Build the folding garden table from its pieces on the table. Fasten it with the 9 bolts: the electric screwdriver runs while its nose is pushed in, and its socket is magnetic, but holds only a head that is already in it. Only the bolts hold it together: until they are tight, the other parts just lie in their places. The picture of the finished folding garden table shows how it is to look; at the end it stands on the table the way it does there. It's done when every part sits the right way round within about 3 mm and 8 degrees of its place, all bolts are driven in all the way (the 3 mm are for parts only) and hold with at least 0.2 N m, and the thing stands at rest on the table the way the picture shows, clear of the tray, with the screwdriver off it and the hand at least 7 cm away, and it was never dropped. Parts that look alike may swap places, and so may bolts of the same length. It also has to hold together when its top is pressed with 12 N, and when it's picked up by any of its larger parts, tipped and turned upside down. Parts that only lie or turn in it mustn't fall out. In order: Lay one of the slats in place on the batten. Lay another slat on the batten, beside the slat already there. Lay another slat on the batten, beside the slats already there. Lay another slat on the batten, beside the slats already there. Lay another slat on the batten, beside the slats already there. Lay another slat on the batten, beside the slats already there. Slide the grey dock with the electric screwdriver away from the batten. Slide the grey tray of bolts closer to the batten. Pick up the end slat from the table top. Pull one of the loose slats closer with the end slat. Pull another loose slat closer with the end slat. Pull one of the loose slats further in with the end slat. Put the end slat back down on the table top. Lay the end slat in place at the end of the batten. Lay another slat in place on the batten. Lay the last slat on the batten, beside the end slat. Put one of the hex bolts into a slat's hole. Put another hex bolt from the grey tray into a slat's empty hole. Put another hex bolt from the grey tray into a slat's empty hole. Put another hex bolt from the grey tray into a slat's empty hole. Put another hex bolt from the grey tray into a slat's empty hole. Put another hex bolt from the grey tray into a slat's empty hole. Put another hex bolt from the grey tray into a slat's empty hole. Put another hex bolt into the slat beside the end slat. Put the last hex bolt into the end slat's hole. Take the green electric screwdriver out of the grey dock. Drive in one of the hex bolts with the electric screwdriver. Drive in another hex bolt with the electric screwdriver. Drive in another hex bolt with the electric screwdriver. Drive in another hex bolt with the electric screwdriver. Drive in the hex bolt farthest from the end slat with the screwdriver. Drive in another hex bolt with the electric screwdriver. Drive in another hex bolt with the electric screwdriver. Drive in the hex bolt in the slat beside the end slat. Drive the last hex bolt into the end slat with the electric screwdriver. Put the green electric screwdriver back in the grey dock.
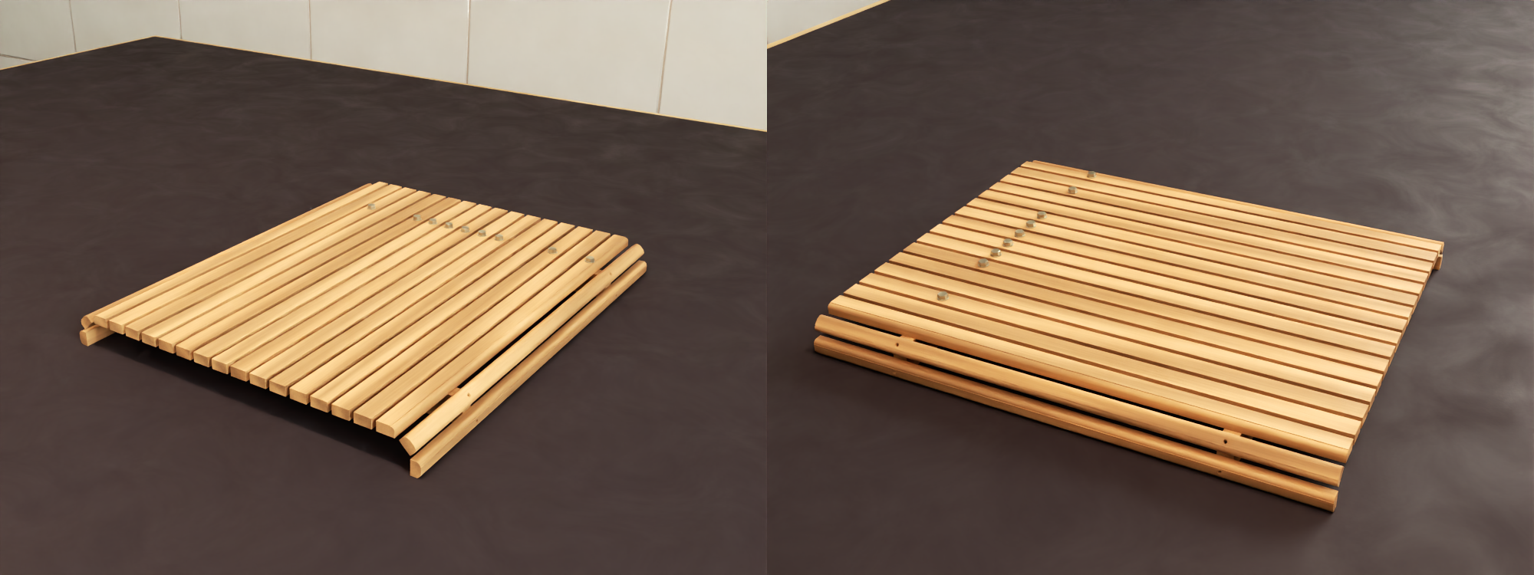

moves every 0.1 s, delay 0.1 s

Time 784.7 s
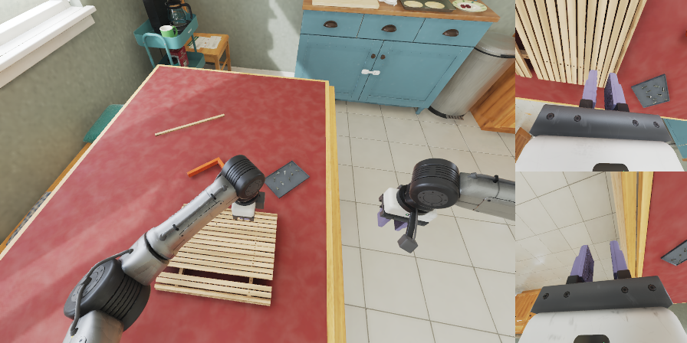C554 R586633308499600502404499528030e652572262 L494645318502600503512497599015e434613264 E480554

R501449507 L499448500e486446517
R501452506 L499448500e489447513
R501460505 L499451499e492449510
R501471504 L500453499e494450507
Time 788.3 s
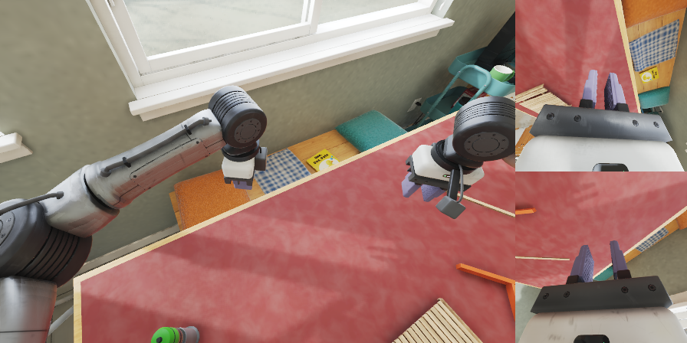C554 R586604313499600502403499526030e655570262 L494605317502600503510497599015e430574270 E480554

B517501532
B512501522
B507501512
hold
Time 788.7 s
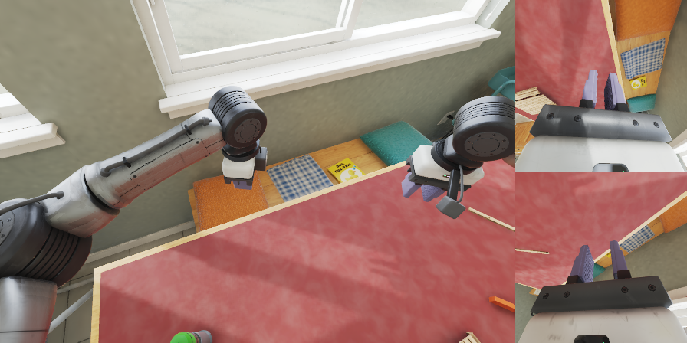C555 R585604311499600502404499527030e651570262 L492605316502600503511497599015e426574270 E480554

hold
hold
hold
hold
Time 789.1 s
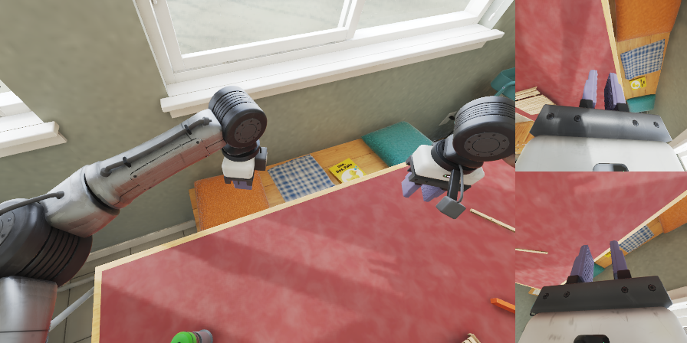C555 R586604310499600502404499527030e651570262 L493605316502600503512497599015e426574270 E480554

hold
hold
hold
hold
hold
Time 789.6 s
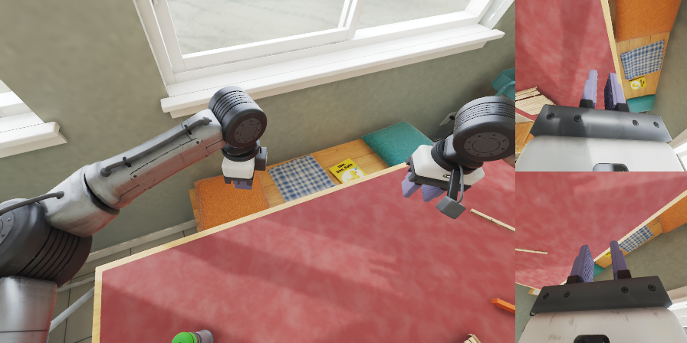C555 R586604310499600502404499527030e651570262 L493605316502600503512497599015e426574270 E480554

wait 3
E497500
E480500
E451500
E417500
E386500
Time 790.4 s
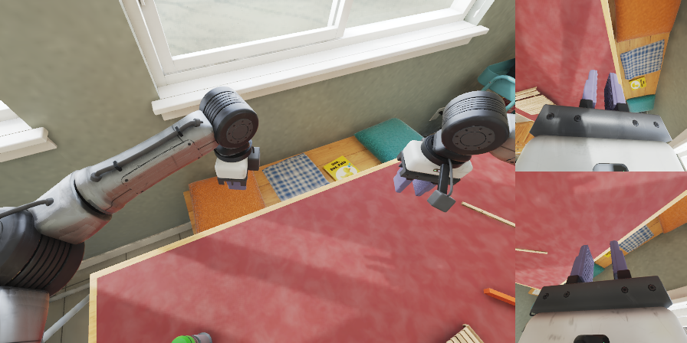C555 R582604313499600502403499524030e649570268 L490605316502600503508497600015e425574267 E476554

E364500
E353500
E355500
E370500
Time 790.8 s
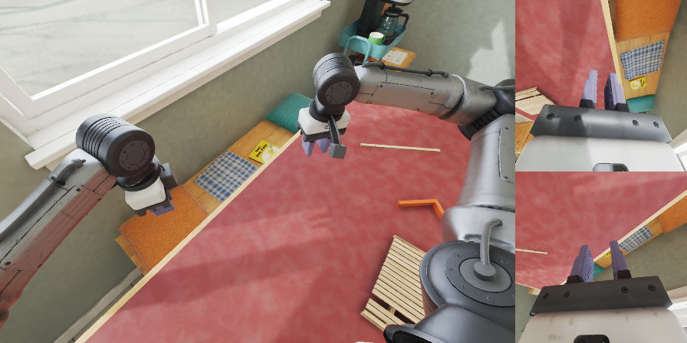C554 R537604344498600502403499477030e617570333 L453605303500600503462497592015e417574230 E446554

E396500
E430500
hold
hold
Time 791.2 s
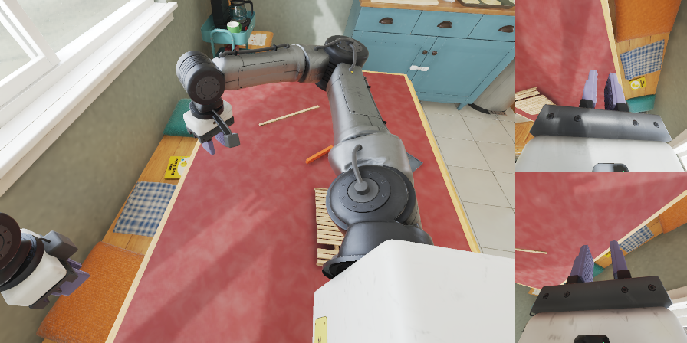C554 R472603344498600501428499431030e546569376 L420604267499600503420497560015e427573186 E418554

hold
hold
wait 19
R500500500500500500520
R502501504500502500500
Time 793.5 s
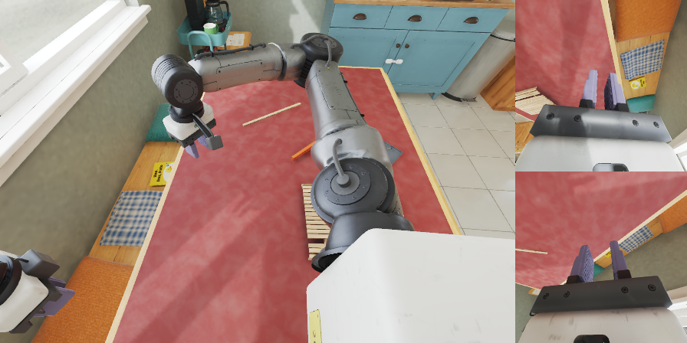C554 R461606346498600500434499425030e533572384 L417607265498600503415497553015e430576185 E415554

R504503509500505500500
R508506520500510501500
R513509531499516501500
R518512541499521501500
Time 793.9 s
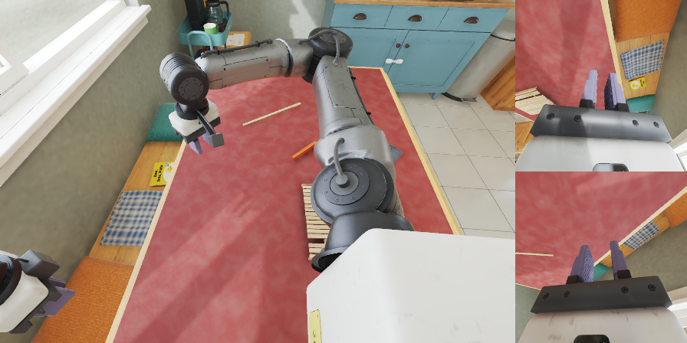C554 R464608352497600501427498432030e537569384 L417607264498600503415497553015e430576185 E415554

R520515547499524501500
R521517550498525501500
R522517552498527501500
R523517551499527501500e524486491
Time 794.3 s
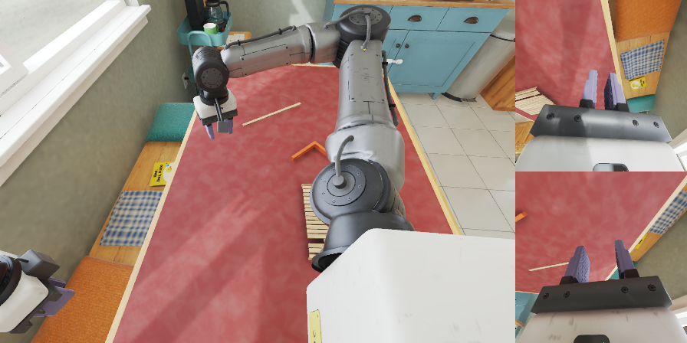C554 R472615372496600499408496461047e552558381 L417607264498600503415497553015e430576185 E415554

R522518549499526501500
R520518548498525501500
R520517548498525501500
R520518548498525501500
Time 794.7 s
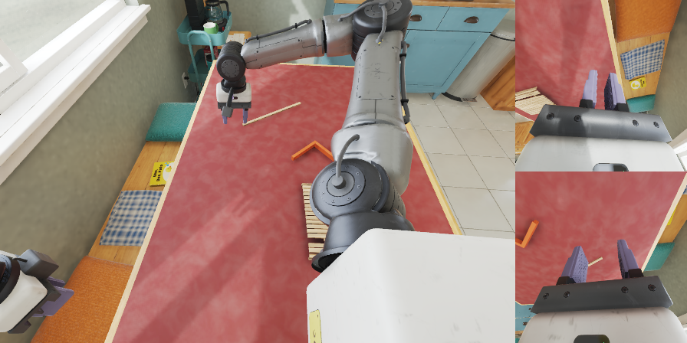C554 R481621392494600498400494499050e560553378 L417606264498600503415497553015e430575185 E415554

R520519548498525501500
R519520548498525500500
R519521548498525500500
R520521549498526500500
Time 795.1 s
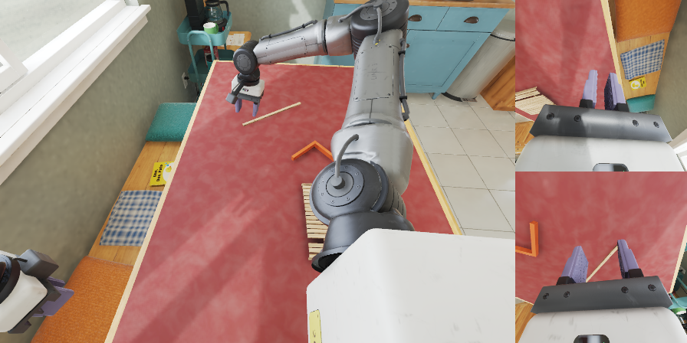C554 R490630413493600497406494535050e560553378 L417607265498600503415497553015e430575185 E415554

R521522550497527500500
R521522551497527500500
R521522550497527500500
R519520545497524500500
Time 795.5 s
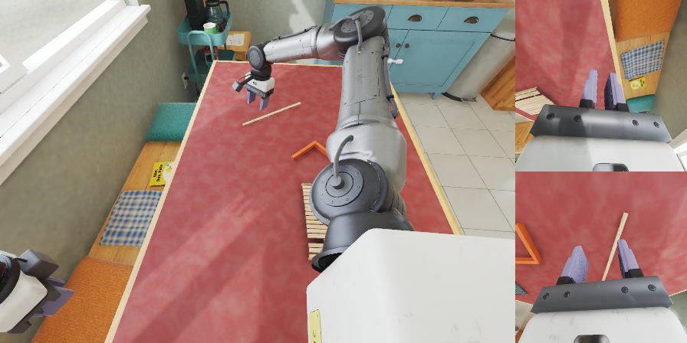C554 R499639434491600496427496568050e555559381 L417607265498600503415497553015e430575185 E415554

R517519540497522500500
R512516531498517500500
R507511520499511500500
R503506510500506500500
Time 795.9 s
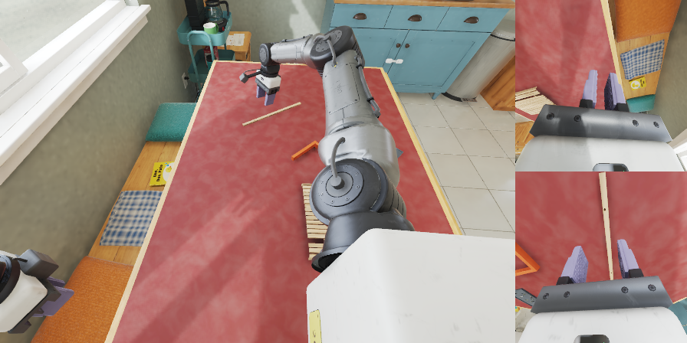C554 R506646449490599495450499586050e545569384 L417607265498600503415497553015e430575185 E415554

R501503504
hold
hold
hold
hold
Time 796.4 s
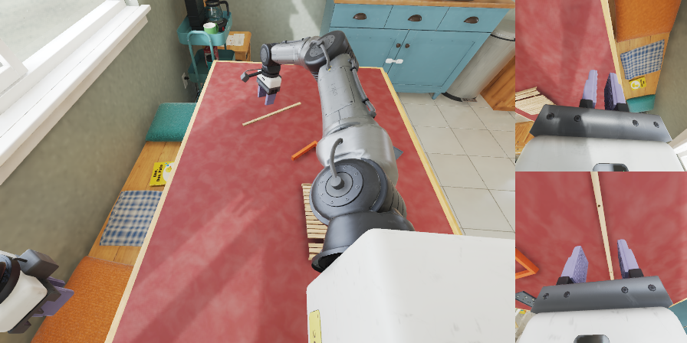C554 R506647451489599495453499588050e542572384 L417607265498600503415497553015e430575185 E415554

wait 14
R499504499500500499475
R497510499501500498500
R494520498502500496500
R490531497503500493500
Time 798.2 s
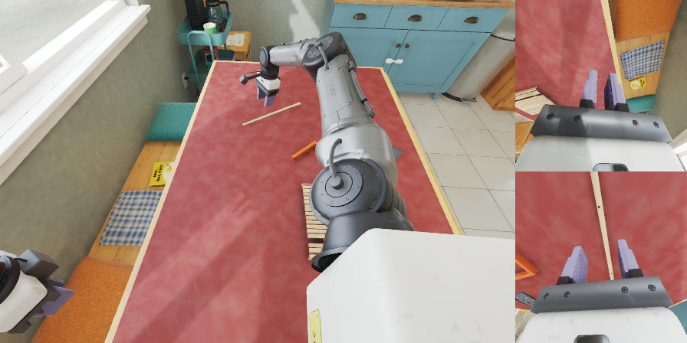C554 R506650450491600496453499588046e541573384 L417607265498600503415497553015e430575185 E415554

R489537496504500492500
R490537496504500494500
R494531498503500496500
R498524500
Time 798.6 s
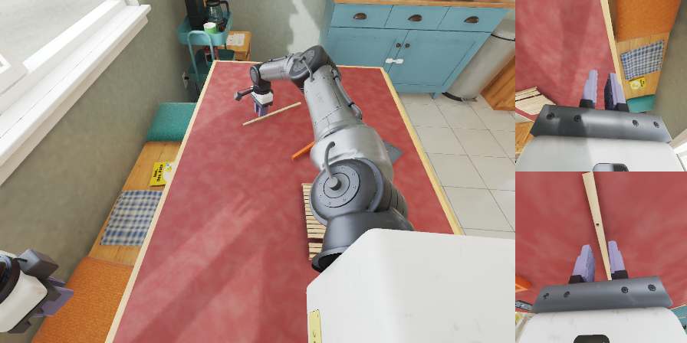C554 R501666449501600501453500588025e532582384 L417607265498600503415497553015e430575185 E415554

R499516501
R500510501
R500505500
hold
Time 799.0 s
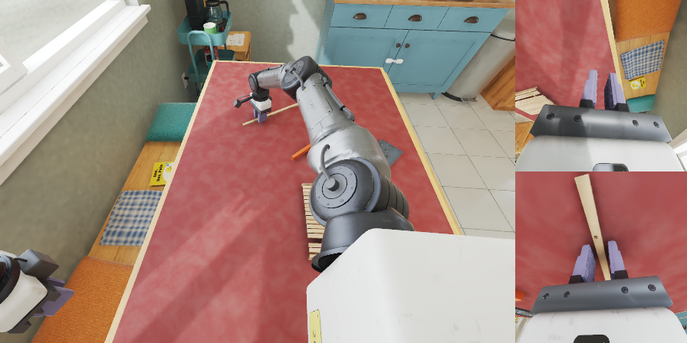C554 R501671449502600501453500588025e529586383 L417607265498600503415497553015e430575185 E415554

hold
hold
R500500500500500500475
hold
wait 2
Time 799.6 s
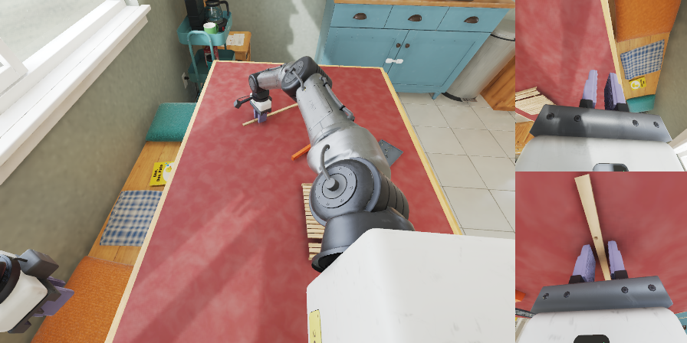C554 R501671449502600501453500588016e529586383 L417607265498600503415497553015e430575185 E415554

hold
hold
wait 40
R500498500
R500493499
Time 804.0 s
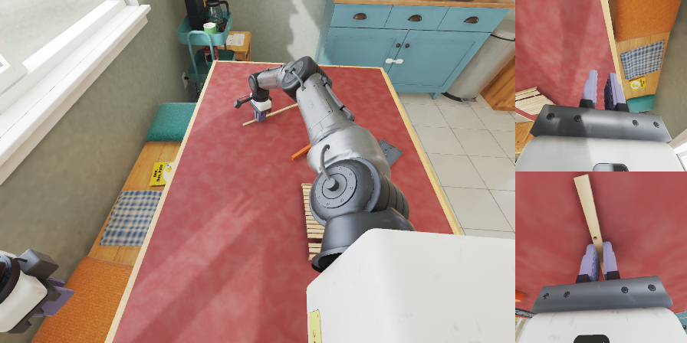C554 R501671449502600501453500588011e529586383 L417607265498600503415497553015e430575185 E415554

R501487495
R503481489
R504479483
R505479478
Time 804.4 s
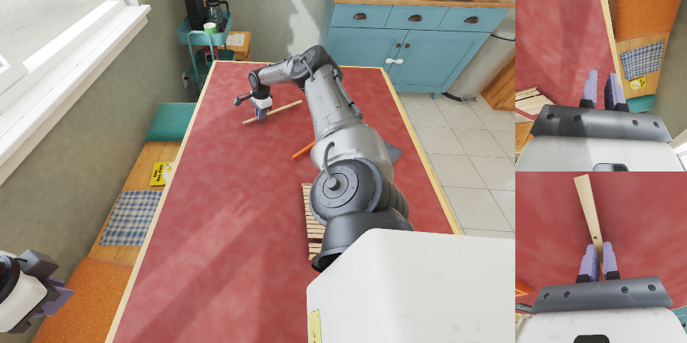C554 R502665446502600502453499588011e534580384 L417607265498600503415497553015e430575185 E415554

R505483479
R504488484
R502494489
hold
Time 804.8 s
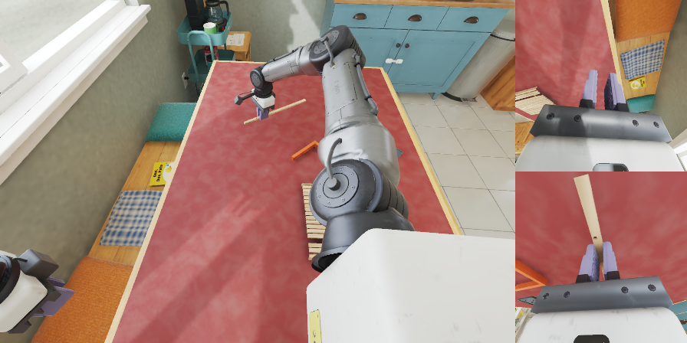C554 R504658438502600502453499588011e544569384 L417607265498600503415497553015e430575185 E415554

R500499499
hold
hold
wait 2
B495500492
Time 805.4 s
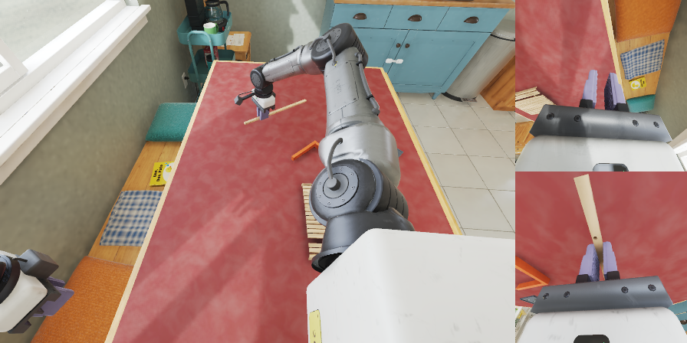C554 R504658437502600501453500588011e545568383 L417607265498600503415497553015e430575185 E415554

B486500475
B476499457
B469499445
B467498443
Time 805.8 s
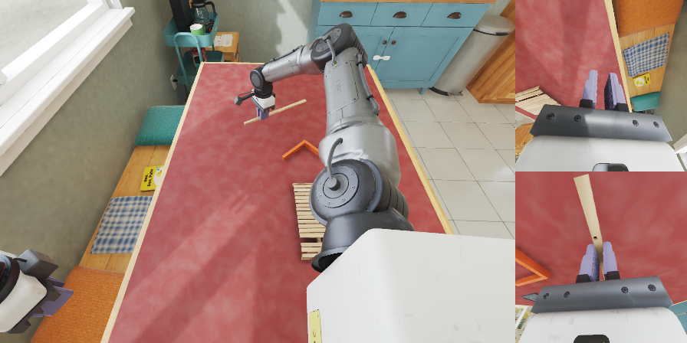C554 R510656434502600501455500589011e551566380 L419604264498600503416497555015e432573184 E415554

B472497450
B481497466
B492498485
hold
